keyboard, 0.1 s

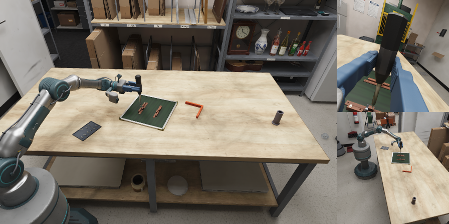R -182 737 1128, 97 -2 -22, -22 -1 -97, 33. Base. Camera 926, 1 63 77, 100 -1 0

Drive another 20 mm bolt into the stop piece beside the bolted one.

> f1 s1 x32
